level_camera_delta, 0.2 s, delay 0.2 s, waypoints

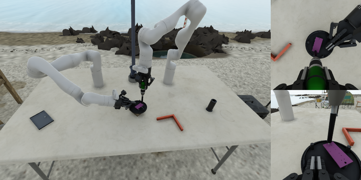R -10 665 686, 86 39 33, 35 0 -94, 3. L 62 503 679, -1 100 0, -87 -1 49, 30. Camera 741, 1 62 78, 100 -2 0

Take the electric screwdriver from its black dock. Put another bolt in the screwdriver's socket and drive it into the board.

R500506500500500501501 L500501500500499499470
